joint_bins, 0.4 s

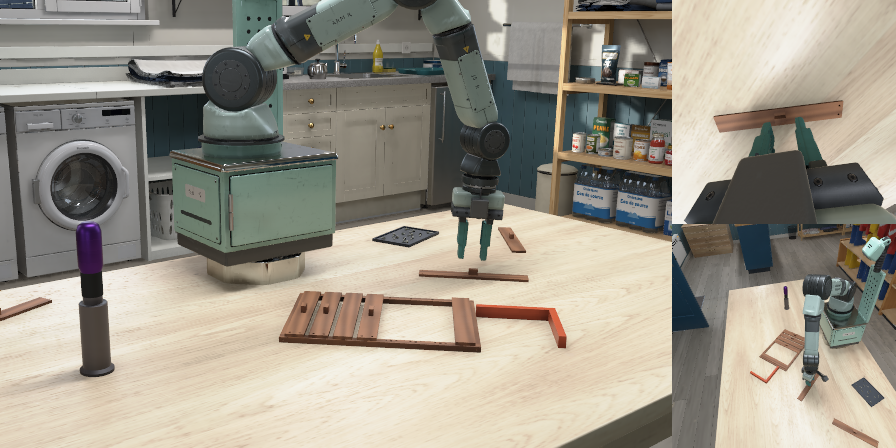R joints -41 55 12 107 -25 25 115, 282 319 811, -3 -5 -100, -66 -75 6, 32. Camera 1345 -840 1243, -77 59 -24, 61 79 1

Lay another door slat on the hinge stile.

124 126 121 134 131 114 139 88
